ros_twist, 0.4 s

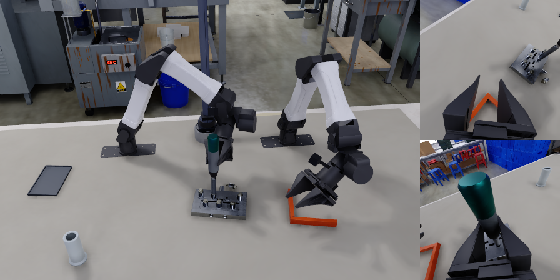R 360 -9 164, 87 -30 -40, -33 -94 1, 30. L 481 201 110, 29 -72 -64, -93 -37 -1, 40. Camera 1211 -80 847, -81 6 -58, 8 100 -1

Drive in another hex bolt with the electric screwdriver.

right_twist: {linear: {x: 0.000, y: 0.000, z: -0.003}, angular: {x: 0.00, y: 0.00, z: 0.00}}
right_gripper: {position: 0.020}
left_twist: {linear: {x: 0.000, y: 0.000, z: 0.000}, angular: {x: 0.00, y: 0.00, z: 0.00}}
left_gripper: {position: 0.040}
